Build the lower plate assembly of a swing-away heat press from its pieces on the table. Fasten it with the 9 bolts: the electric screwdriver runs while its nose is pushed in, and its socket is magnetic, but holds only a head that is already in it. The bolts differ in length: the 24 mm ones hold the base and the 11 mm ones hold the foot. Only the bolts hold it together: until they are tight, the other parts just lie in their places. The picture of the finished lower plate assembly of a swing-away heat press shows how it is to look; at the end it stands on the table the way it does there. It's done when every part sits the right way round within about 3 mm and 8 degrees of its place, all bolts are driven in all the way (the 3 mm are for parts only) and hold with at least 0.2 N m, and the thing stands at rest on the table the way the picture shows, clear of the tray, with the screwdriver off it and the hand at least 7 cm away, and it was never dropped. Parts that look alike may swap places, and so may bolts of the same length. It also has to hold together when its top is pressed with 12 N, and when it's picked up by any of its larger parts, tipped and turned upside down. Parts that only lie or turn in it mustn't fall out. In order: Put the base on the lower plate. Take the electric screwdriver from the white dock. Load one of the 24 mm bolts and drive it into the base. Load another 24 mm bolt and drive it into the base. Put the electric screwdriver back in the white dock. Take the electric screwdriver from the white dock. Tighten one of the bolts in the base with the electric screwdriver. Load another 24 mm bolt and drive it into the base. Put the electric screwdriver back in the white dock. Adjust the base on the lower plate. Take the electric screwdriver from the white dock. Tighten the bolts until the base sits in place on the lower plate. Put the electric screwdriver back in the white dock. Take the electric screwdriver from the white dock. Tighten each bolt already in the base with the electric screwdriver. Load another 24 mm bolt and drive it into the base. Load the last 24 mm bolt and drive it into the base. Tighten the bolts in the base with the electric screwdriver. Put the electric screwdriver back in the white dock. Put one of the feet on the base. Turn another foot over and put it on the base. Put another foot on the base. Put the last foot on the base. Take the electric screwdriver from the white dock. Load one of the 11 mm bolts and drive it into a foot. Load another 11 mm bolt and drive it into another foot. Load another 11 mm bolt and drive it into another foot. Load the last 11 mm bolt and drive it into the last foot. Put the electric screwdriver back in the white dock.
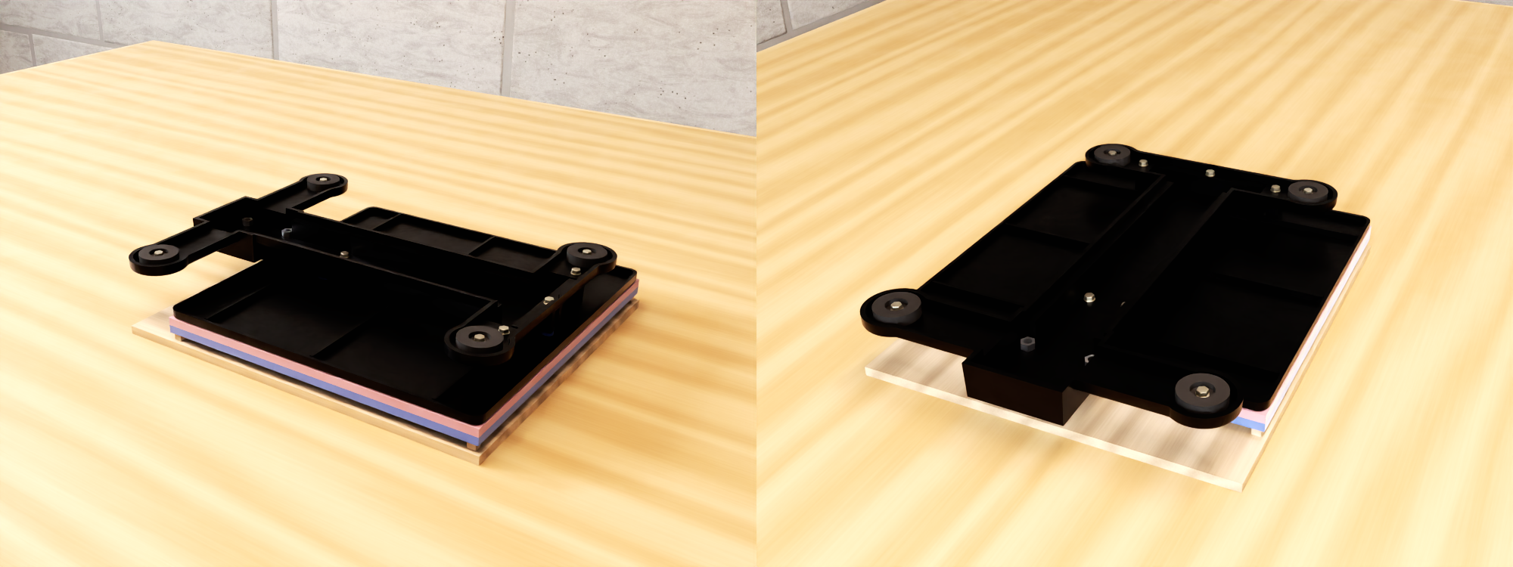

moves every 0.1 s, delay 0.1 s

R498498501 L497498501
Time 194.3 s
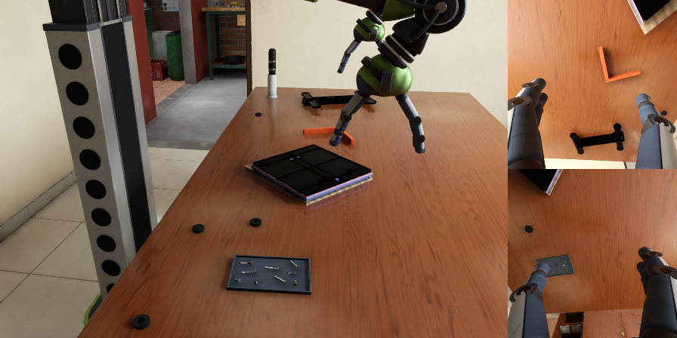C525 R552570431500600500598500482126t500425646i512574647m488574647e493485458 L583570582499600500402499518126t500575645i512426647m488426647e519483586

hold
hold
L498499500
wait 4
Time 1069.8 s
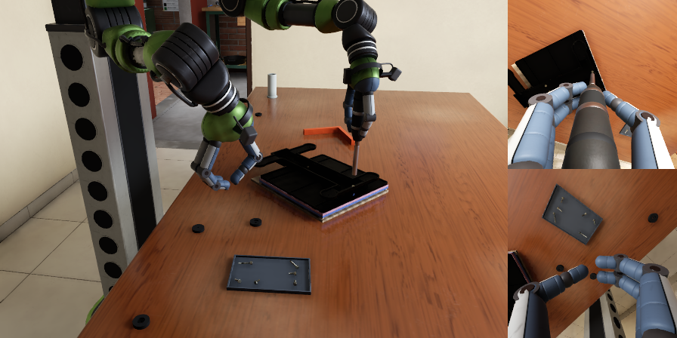C525 R485584416497600496417495444009t500486630i512513631m488513631e425526480 L554579473501600501516501401020t500520645i512484646m488483646e490514550

hold
hold
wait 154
L498498504
L495498507
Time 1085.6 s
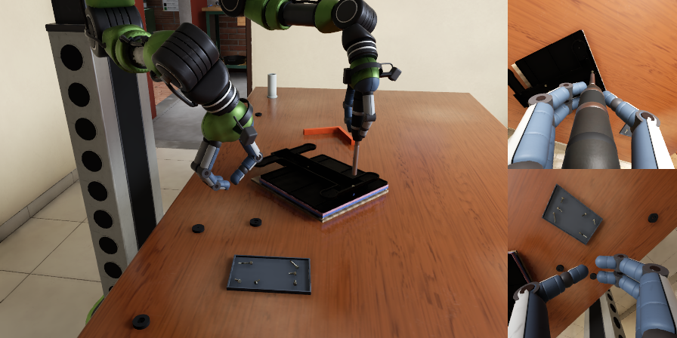C525 R485584416497600496417495444009t500486630i512513631m488513631e425526480 L554579473501600501516501401020t500520645i512484646m488483646e490514550

L491497514499500499500
L486496521
L480495531498501499500
L475495540
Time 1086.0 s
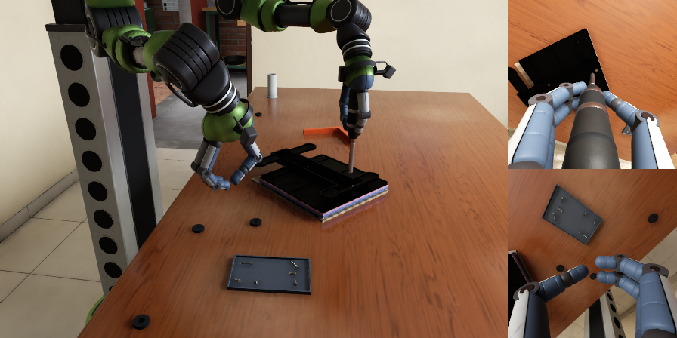C525 R485584416497600496417495444009t500486630i512513631m488513631e425526480 L551578478502600500516500401020t500520645i512484646m488483646e485518556

L470494547
L468493550
L467494551501500500500
L468495549
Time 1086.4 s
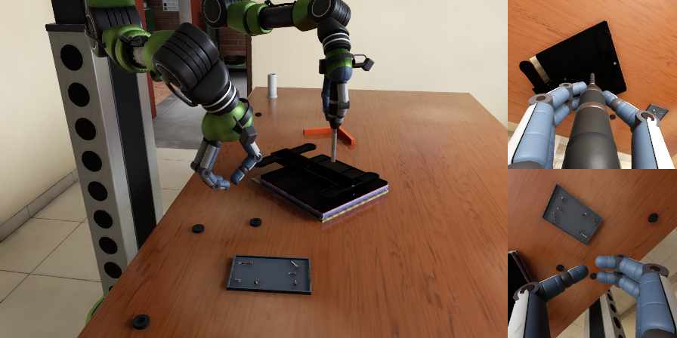C525 R485584416497600496417495444009t500486630i512513631m488513631e425526480 L542577492502600499515498401020t500520645i512484646m488483646e473524568

L471499544502500501500
L476503538502500502500
L481509529
L487514521
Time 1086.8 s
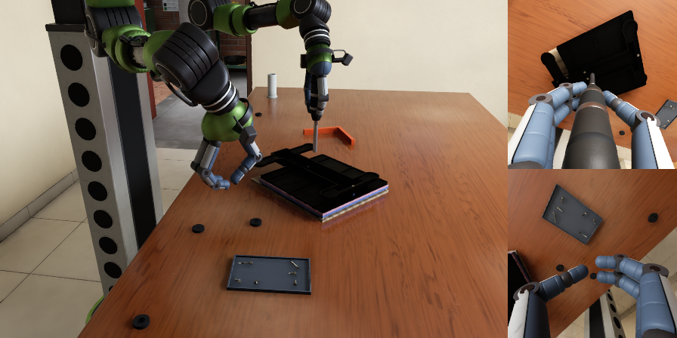C525 R485584416497600496417495444009t500486630i512513631m488513631e425526480 L534577504501600500515500401020t500520645i512484646m488483646e464526577

L492517513
L496517506
L497514503
L498510501
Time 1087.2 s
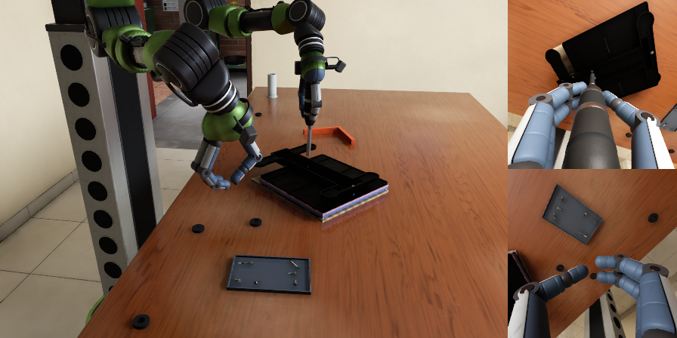C525 R485584416497600496417495444009t500486630i512513631m488513631e425526480 L532583507500600501515501401020t500520645i512484646m488483646e462526579

L499505501
L499502501500499500500
hold
hold
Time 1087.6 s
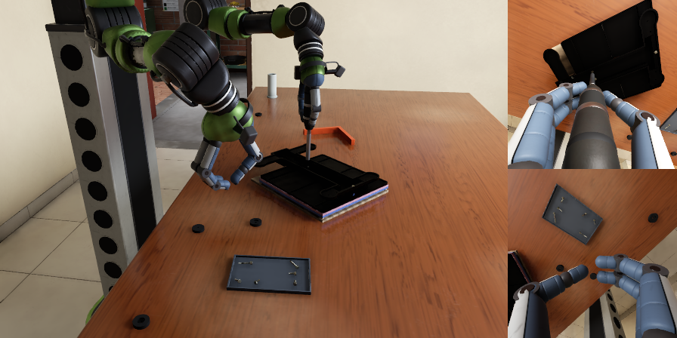C525 R485584416497600496417495444009t500486630i512513631m488513631e425526480 L532585507500600501516501401020t500520645i512484646m488483646e462526579

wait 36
L499500500
L499502500
L499504500
L500505501
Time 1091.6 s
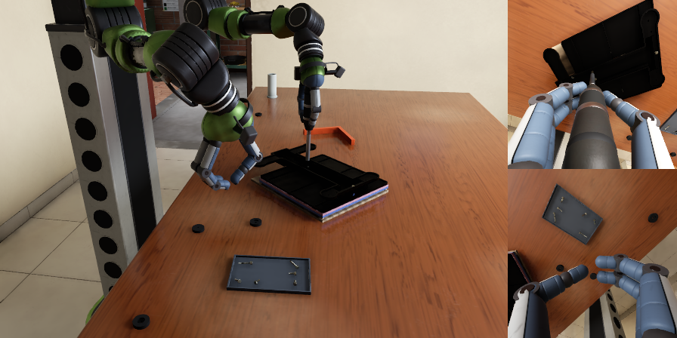C525 R485584416497600496417495444009t500486630i512513631m488513631e425526480 L532585507500600501516501401020t500520645i512484646m488483646e462526579

L500506501
L500506501
L499506501
L499505501
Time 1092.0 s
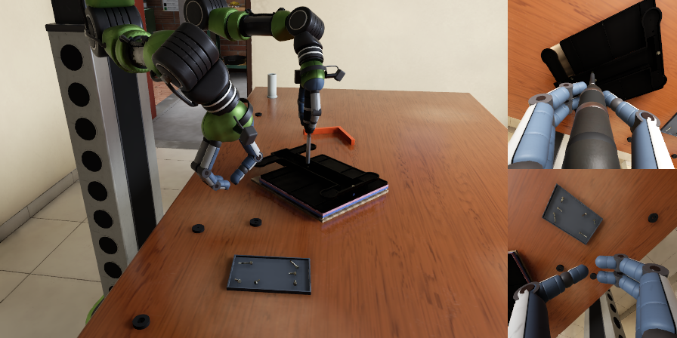C525 R485584416497600496417495444009t500486630i512513631m488513631e425526480 L532588507500600501516501401020t500520645i512484646m488483646e462526579

L499504501
L499503500
L499503500
L499503501
